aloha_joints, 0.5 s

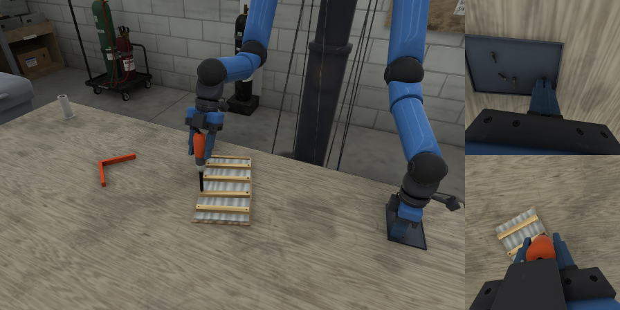R joints -2 21 83 -1 -82 -2, 645 -200 177, 37 -1 -93, 5 -100 3, 39. L joints 17 26 49 0 -75 -108, 544 361 15, 0 1 -100, 100 -2 0, 2. Torso joints 762. Base. Camera 1239 183 665, -74 -35 -58, -43 90 1
[0.300, 0.451, 0.857, -0.005, -1.307, -1.891, 0.02, -0.033, 0.373, 1.446, -0.017, -1.432, -0.028, 0.41, 0.762, 0.000, 0.000, 0.000]

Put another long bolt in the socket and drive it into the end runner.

[0.298, 0.464, 0.833, -0.005, -1.298, -1.889, 0.00, -0.032, 0.375, 1.404, -0.014, -1.403, -0.025, 0.01, 0.761, 0.000, 0.000, 0.000]
